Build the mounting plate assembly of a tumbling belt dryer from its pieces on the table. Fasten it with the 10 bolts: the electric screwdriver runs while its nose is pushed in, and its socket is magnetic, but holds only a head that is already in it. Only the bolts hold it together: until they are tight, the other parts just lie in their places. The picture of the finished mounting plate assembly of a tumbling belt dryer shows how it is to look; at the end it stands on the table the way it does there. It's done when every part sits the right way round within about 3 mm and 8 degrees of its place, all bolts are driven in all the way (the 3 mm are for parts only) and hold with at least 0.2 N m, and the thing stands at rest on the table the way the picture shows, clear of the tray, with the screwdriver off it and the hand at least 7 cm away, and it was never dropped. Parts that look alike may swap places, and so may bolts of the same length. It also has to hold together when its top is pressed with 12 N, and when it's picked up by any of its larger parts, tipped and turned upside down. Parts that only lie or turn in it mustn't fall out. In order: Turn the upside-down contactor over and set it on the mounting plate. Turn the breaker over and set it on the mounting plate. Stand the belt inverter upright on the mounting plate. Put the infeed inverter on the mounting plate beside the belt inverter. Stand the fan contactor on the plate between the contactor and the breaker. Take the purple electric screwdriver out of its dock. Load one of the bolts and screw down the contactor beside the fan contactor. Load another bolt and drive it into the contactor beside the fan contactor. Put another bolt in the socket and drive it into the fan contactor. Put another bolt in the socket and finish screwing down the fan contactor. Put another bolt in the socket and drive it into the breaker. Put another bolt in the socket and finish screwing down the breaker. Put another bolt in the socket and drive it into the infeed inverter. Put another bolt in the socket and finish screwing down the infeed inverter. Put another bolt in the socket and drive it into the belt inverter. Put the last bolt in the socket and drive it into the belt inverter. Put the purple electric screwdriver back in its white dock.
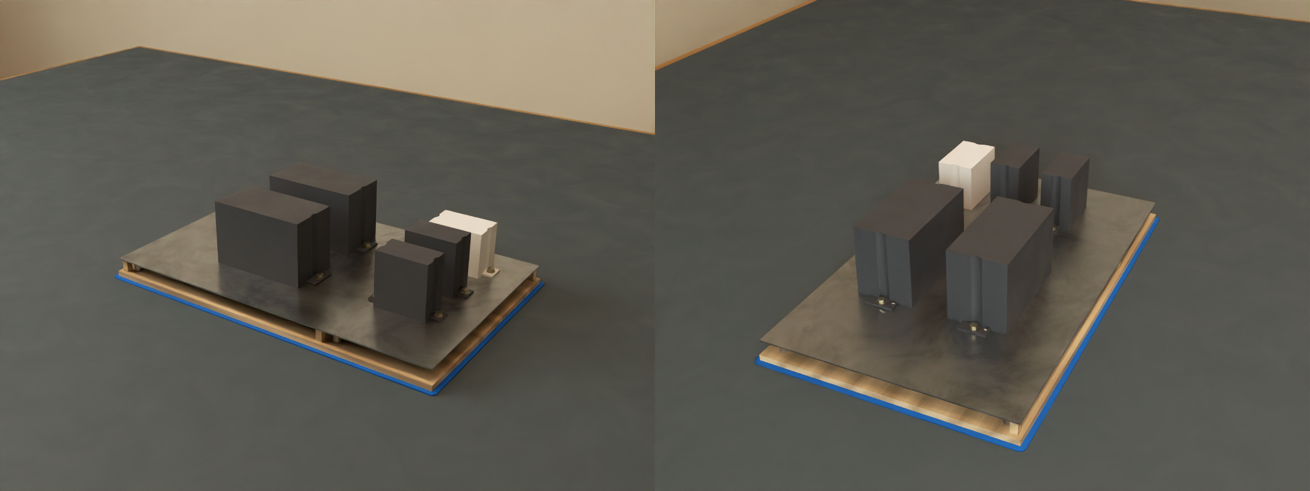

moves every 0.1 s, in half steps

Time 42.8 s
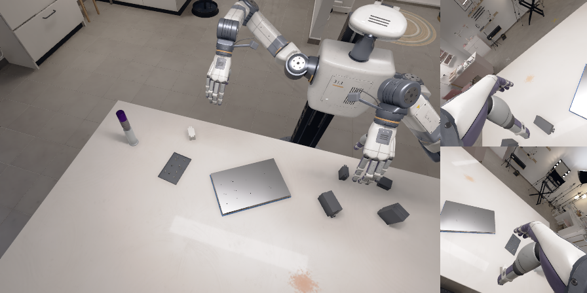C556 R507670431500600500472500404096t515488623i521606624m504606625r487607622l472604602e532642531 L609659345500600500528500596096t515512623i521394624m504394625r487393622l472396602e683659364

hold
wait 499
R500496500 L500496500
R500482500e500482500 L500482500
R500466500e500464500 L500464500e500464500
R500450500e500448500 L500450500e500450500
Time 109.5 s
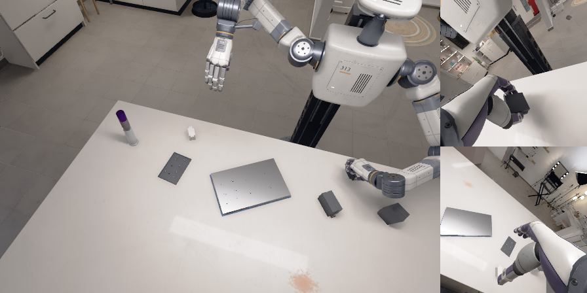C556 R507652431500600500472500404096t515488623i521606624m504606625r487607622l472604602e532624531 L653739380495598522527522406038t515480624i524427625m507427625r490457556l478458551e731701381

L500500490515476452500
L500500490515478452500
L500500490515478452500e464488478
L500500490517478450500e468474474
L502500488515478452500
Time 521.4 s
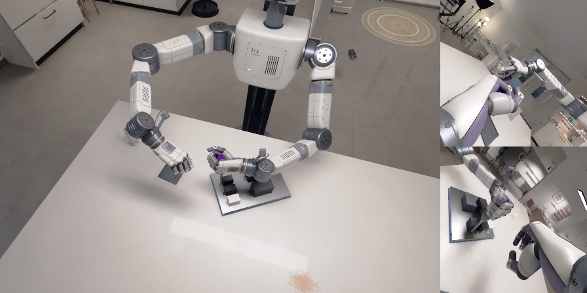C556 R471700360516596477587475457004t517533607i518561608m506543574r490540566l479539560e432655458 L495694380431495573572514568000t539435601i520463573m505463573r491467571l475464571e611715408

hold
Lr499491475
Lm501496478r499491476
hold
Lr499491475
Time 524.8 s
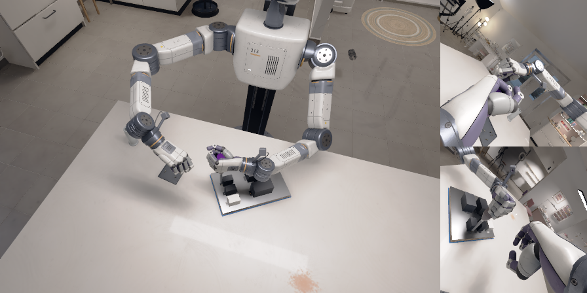C556 R471700360516596477587475457004t517533607i518561608m506543574r490540566l479539560e432655458 L495692380431495573572514569000t539435602i520463573m505464573r491467571l475464571e611714408

hold
Lt495499500
Lr500491475
Lr500491476
Lm501496478
hold
Lr499491475
Lt495499500r499491476
hold
Lr499491475
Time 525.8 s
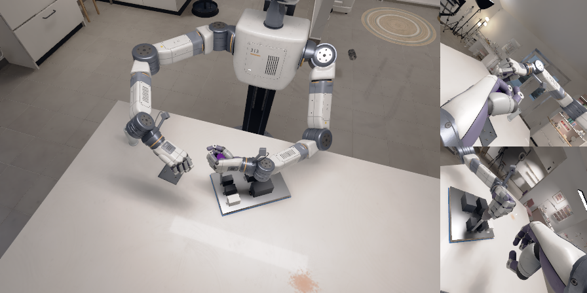C556 R471700360516596477587475457004t517533607i518561608m506543574r490540566l479539560e432655458 L495692380431495573572514569000t539435601i520463573m506464573r491467571l475464571e611714408

Lr499491476
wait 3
Lr499491475
Lr499491476
Lr500491475
Lr500491476
hold
Lt495500500r499491476
Lm500496478
hold
Lt496500501r499491475
Lr499491476
hold
hold
Lt496500502
hold
Lr500491475
Lr500491476
hold
Lt495499500r499491476
hold
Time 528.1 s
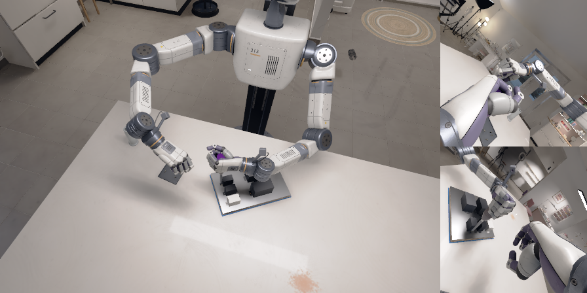C556 R471700360516596477587475457004t517533607i518561608m506543574r490540566l479539560e432655458 L495692380431495573572514569000t539435602i520463573m505464573r491467571l475464571e611714408

hold
Lt495499500
Lr499491475
Lr499491476
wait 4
Lt495499500
Lm501496478r500491475
Lr500491476
hold
Lr499491476
hold
hold
hold
L500498500
L500488500
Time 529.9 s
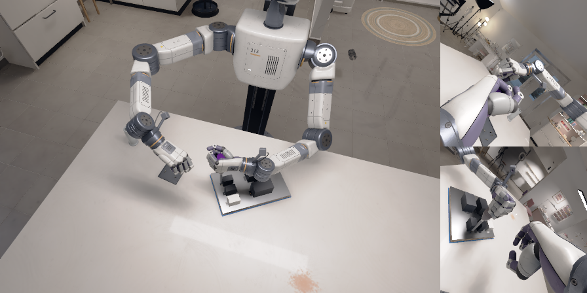C556 R471700360516596477587475457004t517533607i518561608m506543574r490540566l479539560e432655458 L495692380431495573572514569000t539435601i520463573m506464573r491467571l475464571e611714408

L502474500
L502450502
L500432502
L498426500496500500500
R500500500 L496432500e502464472
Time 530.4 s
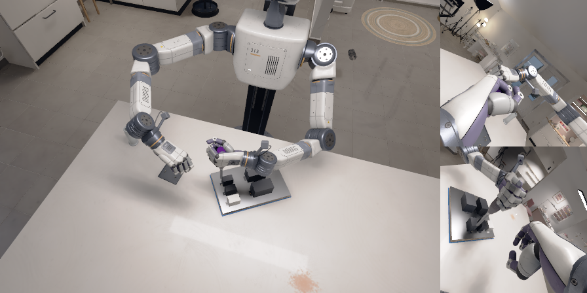C556 R471700360516596477587475457004t517533607i518561608m506543574r490540566l479539560e432655458 L495679380431495573572514568000t539435601i520463573m506464573r491467571l475464571e612709403

L494460502
L494492502t496500501
L498526502
L502544502m500496478
L504550502
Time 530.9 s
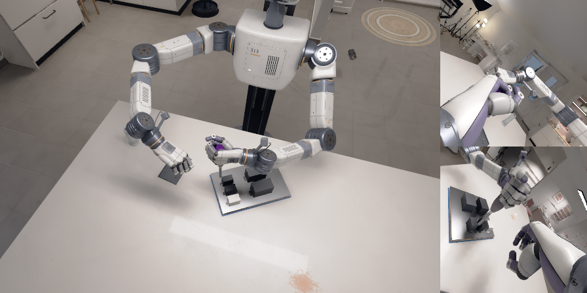C556 R471700359516596477587475457004t517533607i518561608m506543574r490540566l479539560e432655458 L494679380431495573571515568000t539435601i520463573m505464573r491467571l475464571e612709403

L506544502e504520516
L506534502
L504526502
L502518502
L500512502
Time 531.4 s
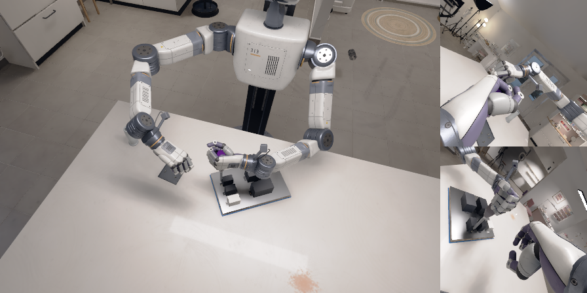C556 R471700359516596477587475457004t517533607i518561608m506543574r490540566l479539560e432655458 L495688380431495573571515568000t539435601i520463573m505464573r491467571l476464571e612713407

L500504500
L500500500
hold
hold
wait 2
Lt495499501
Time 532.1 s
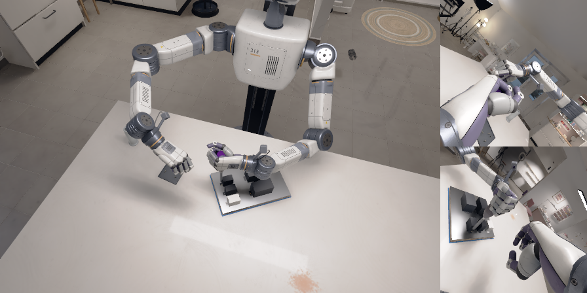C556 R471700359516596477587475457004t517533607i518561608m506543574r490540566l479539560e432655458 L495689380431495573571515568000t539435601i520463573m505464573r491467571l476464571e612714407

hold
hold
hold
Lt495499500
hold
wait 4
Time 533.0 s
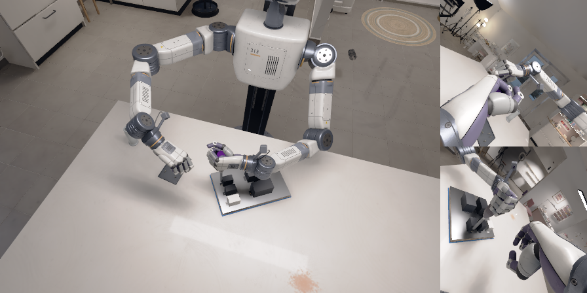C556 R471700359516596477587475457004t517533607i518561608m506543574r490540566l479539560e432655458 L495689380431495573571515568000t539435601i520463573m505464573r491467571l476464571e612714407

hold
hold
hold
Lt495499500m501496478
hold
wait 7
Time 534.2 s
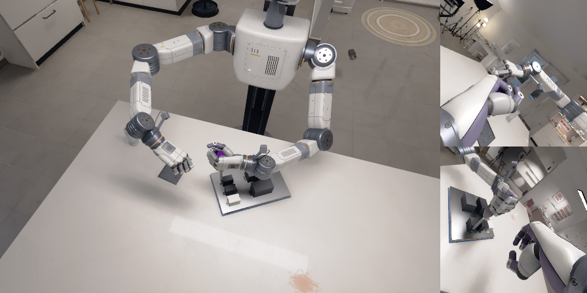C556 R471700359516596477587475457004t517533607i518561608m506543574r490540566l479539560e432655458 L495689380431495573571515568000t539435601i520463573m506464573r491467571l476464571e612714407

hold
hold
hold
hold
hold
hold
Lt496500501
hold
hold
hold
Lm500496478
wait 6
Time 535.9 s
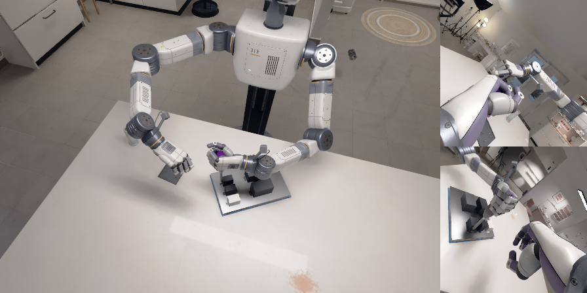C556 R471700359516596477587475457004t517533607i518561608m506543574r490540566l479539560e432655458 L495689380431495573571515568000t539435601i520463573m505464573r491467571l476464571e612714407

Lt495499500
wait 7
Lt495500501
hold
hold
hold
hold
hold
hold
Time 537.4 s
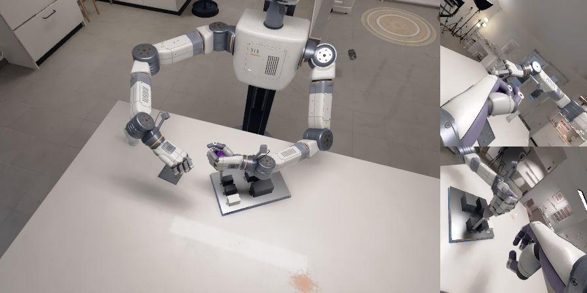C556 R471700359516596477587475457004t517533607i518561608m506543574r490540566l479539560e432655458 L495689380431495573571515568000t539435601i520463573m505464573r491467571l476464571e612714407

hold
hold
hold
hold
hold
hold
hold
Lm501496478
Lt496499501
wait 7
Lt495499500
hold
hold
hold
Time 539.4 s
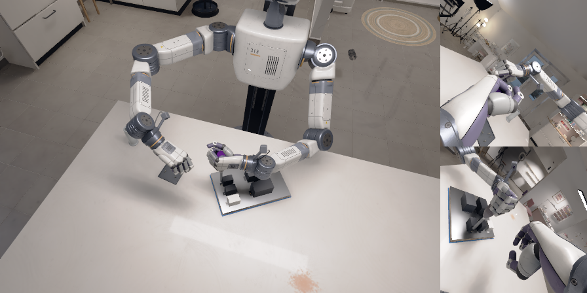C556 R471700359516596477587475457004t517533607i518561608m506543574r490540566l479539560e432655458 L495689380431495573571515568000t539435601i520463573m506464573r491467571l476464571e612714407

hold
hold
hold
hold
Lt495499500
hold
hold
Lm500496478
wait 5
L500502500
L500508502t496499500
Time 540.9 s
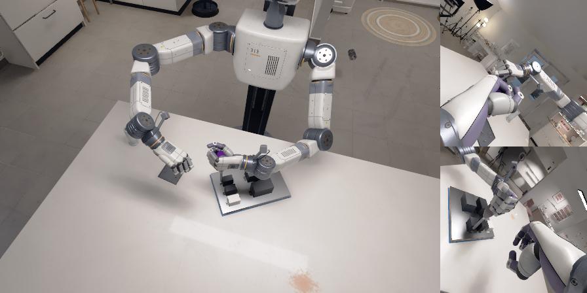C556 R471700359516596477587475457004t517533607i518561608m506543574r490540566l479539560e432655458 L495689380431495573571515568000t539435601i520463573m505464573r491467571l476464571e612714407

L500512502
L500512502
L502512500
L502512500
L500510500
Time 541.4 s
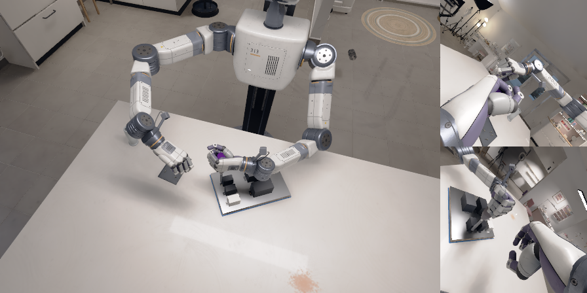C556 R471700359516596477587475457004t517533607i518561608m506543574r490540566l479539560e432655458 L495692381431495573571515568000t539435601i520463573m505464573r491467571l476464571e611715408

L500508500
L500506500
L502506500
hold
L502502502
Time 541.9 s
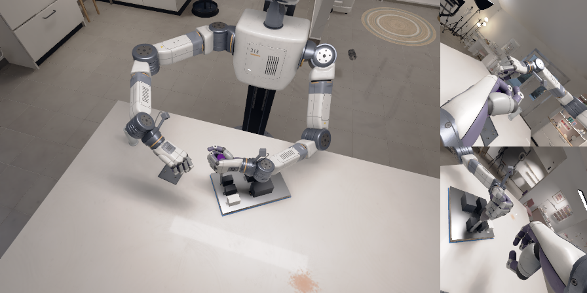C556 R471700359516596477587475457004t517533607i518561608m506543574r490540566l479539560e432655458 L495694381432495573572515568000t539435601i520463573m505464573r491467571l476464571e611716409

L500502500
L500504500
L500506500
L498508498t495500501
hold
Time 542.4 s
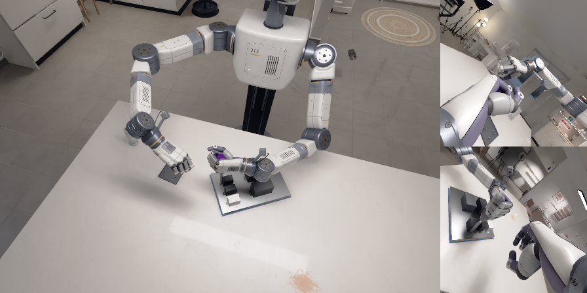C556 R471700360516596477587475457004t517533607i518561608m506543574r490540566l479539560e432655458 L495694381432496573572515568000t539435601i520463573m505464573r491467571l476464571e611716409

L502498500
hold
L502502500l503497474
hold
hold
